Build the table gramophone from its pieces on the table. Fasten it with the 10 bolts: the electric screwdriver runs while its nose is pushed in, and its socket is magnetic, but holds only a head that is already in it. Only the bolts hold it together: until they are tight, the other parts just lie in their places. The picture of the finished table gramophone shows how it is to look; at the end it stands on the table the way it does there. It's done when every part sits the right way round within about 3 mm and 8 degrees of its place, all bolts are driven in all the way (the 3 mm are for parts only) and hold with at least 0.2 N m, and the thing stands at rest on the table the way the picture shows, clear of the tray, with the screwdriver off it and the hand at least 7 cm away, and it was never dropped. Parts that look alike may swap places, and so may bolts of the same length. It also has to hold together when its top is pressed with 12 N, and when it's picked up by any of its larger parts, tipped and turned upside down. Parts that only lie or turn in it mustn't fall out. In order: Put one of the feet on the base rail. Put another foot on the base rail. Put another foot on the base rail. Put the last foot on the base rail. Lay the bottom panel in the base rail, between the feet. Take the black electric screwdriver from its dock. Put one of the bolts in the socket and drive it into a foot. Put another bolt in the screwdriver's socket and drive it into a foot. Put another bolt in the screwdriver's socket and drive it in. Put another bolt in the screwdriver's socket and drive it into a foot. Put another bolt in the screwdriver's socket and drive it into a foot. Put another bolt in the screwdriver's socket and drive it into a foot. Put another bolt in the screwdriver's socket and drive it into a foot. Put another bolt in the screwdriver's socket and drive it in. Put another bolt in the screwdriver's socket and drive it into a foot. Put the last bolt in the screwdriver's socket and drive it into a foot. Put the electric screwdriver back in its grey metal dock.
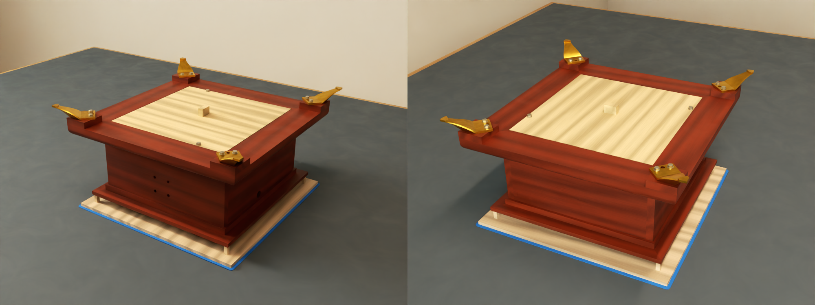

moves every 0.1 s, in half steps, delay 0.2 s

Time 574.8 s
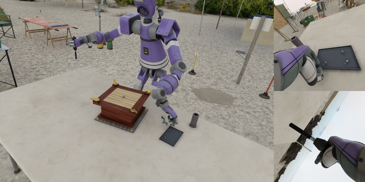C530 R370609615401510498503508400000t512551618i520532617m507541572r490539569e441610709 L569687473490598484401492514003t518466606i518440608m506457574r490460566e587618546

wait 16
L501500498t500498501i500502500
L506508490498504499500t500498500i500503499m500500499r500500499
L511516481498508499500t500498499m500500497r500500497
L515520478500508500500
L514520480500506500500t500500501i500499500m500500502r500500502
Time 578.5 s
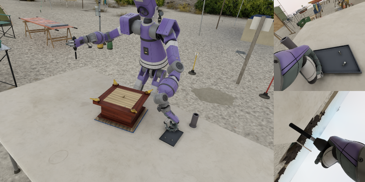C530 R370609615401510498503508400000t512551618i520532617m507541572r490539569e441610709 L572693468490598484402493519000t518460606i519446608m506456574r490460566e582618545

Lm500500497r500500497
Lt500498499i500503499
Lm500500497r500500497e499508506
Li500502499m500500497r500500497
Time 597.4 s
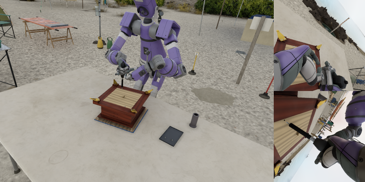C530 R483623516452510413588507453000t512551618i520532617m507541572r490539569e457632635 L496620515428535561544454578003t518466606i518440608m507456574r490460566e590625553

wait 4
R500500500
R501504498
R503506499
R503508499
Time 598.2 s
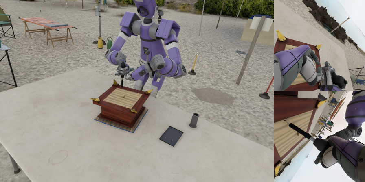C530 R483623516452510413588507453000t512551618i520532617m507541572r490539569e457632635 L496620515428535561544454578003t518466606i518440608m507456574r490460566e590625553

R503508499
hold
R500506500i502492495
R499504497
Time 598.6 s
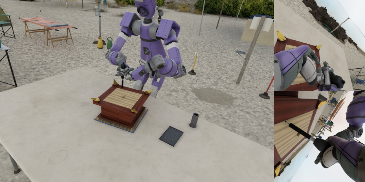C530 R483624516452510413588507453000t512551618i520532617m507541572r490539569e458633635 L496620515428535561544454578003t518466606i518440608m507456574r490460566e590625553

Ri502491494
R502502501
hold
R500502504500500500500
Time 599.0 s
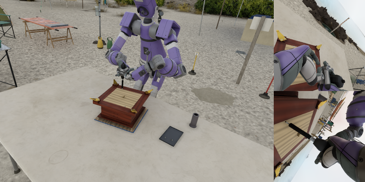C530 R483625515453511413588507453000t512551618i520532617m507541572r490539569e458633634 L496620515428535561544454578003t518466606i518440608m507456574r490460566e590625553

hold
R496502502
R496502500
R497500498
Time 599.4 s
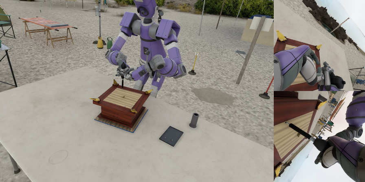C530 R483625516453511413588507453000t512551618i520532617m507541572r490538569e458633635 L496620515428535561544454578003t518466606i518440608m507456574r490460566e590625553

R499500495
R501500494
R504500498
R504500500
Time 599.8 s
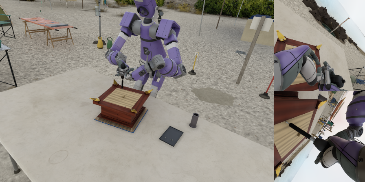C530 R483625515453512413588507453000t512551618i520532617m507541572r490539569e457632635 L496620515428535561544454578003t518466606i518440608m507456574r490460566e590625553

R503500502
R501500505
R499500506
R495500504
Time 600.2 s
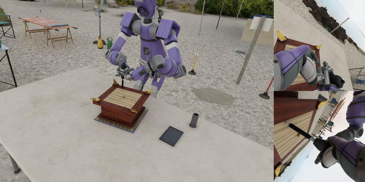C530 R484625515453511413588507453000t512551618i520532617m507541572r490538569e458633634 L496620515428535561544454578003t518466606i518440608m507456574r490460566e590625553

R495500501
R495500497
hold
R502498497
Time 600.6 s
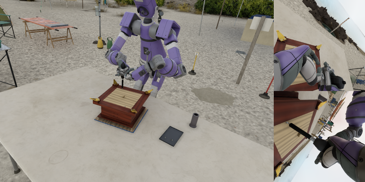C530 R483625516453511413588507453000t512551618i520532617m507541572r490538569e457633635 L496620515428535561544454578003t518466606i518440608m507456574r490460566e590625553

R505498499
R503500499
R500502500
R500500500
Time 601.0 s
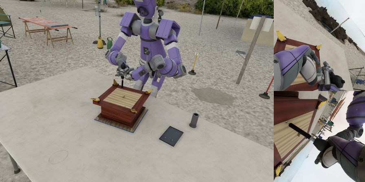C530 R483625516453511413588507453000t512551618i520532617m507541572r490539569e458633635 L496620515428535561544454578003t518466606i518440608m507456574r490460566e590625553

hold
hold
hold
hold
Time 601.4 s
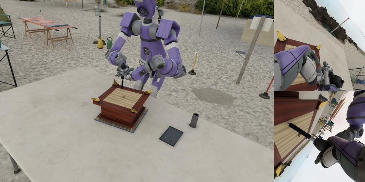C530 R483625516453511413588507453000t512551618i520532617m507541572r490539569e458633635 L496620515428535561544454578003t518466606i518440608m507456574r490460566e590625553

R500500500
R500502500
R500504500
hold
R500502500
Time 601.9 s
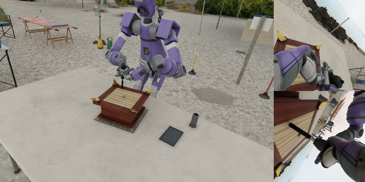C530 R483626516453511413588507453000t512551618i520532617m507541572r490539569e458633635 L496620515428535561544454578003t518466606i518440608m507456574r490460566e590625553

R500502500
R500504500
hold
R501502498
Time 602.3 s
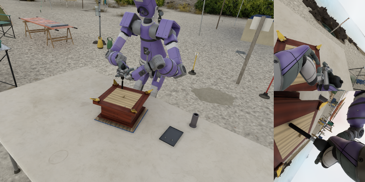C530 R483626516453511413588507453000t512551618i520532617m507541572r490539569e458633635 L496620515428535561544454578003t518466606i518440608m507456574r490460566e590625553

hold
R500502500
hold
Re496496500
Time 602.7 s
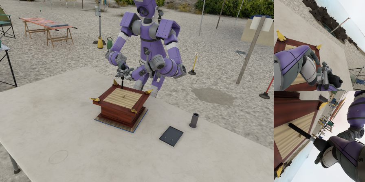C530 R483626516453511413588507453000t512551618i520532617m507541572r490539569e458633635 L496620515428535561544454578003t518466606i518440608m507456574r490460566e590625553

R500504500
R500508500 L500500500
R501510498
R501510498
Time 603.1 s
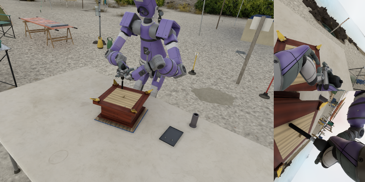C530 R483627516453511413588507453000t512551618i520532617m507541572r490539569e457632635 L496620515428535561544454578003t518466606i518440608m507456574r490460566e590625554

R500512500
R500512500
R500512500
hold
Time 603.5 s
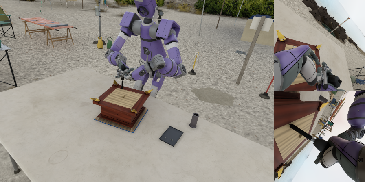C530 R483627516453512413588507453000t512551618i520532617m507541572r490539569e457632635 L496620516428535561544454578003t518466606i518440608m507456574r490460566e590625554

hold
hold
hold
hold
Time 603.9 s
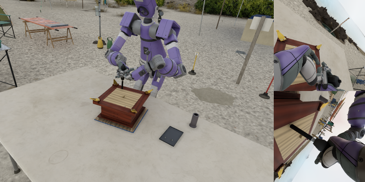C530 R483628516453512413588507453000t512551618i520532617m507541572r490539569e457632635 L496620516428535561544454578003t518466606i518440608m507456574r490460566e590625554

hold
hold
hold
hold
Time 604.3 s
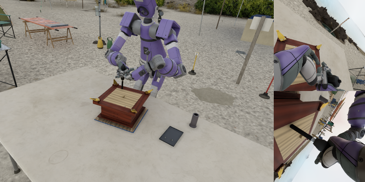C530 R483628516453512413588507453000t512551618i520532617m507541572r490539569e457632635 L496620516428535561544454578003t518466606i518440608m507456574r490460566e590625554

R500510500
hold
hold
hold
